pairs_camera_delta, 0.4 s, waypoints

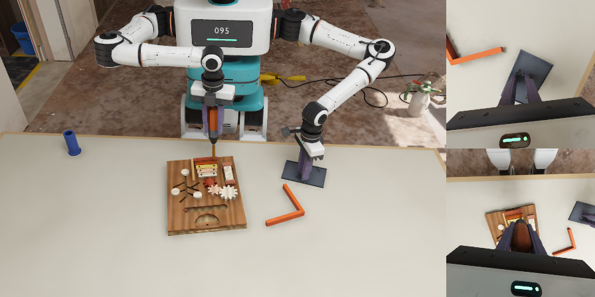R -32 -64 1278, -1 75 66, 97 15 -17, 34. L 280 89 1356, 0 76 65, -25 -63 73, 23. Base. Camera 975, 0 -75 -66

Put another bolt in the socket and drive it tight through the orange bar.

R: position x=+0 y=+1 z=+1 grip=-10 | L: position x=+0 y=+2 z=+1
